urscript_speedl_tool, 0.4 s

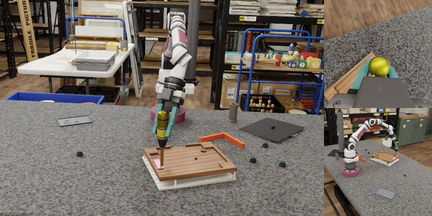R 15 431 1010, -22 89 -40, -87 0 49, 36. Camera 608, 1 33 94, 100 -4 0

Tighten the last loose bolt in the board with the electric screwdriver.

speedl(in_tool([0.001, -0.002, 0.000, 0.30, 0.00, -0.59]), a=5)
rq_move(253)
